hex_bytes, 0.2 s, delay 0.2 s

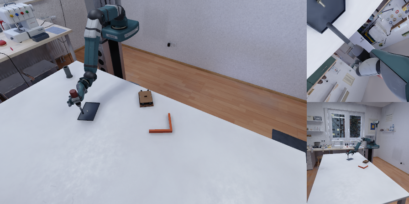R -463 629 611, -75 0 -66, 66 -6 -75, 0, tips 35 65 102, 20 40 65, 6 40 64. Base. Camera 780, 1 71 70, 100 -2 0

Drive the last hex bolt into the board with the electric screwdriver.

800800800800800800FFF800800800800800800800800800800800800
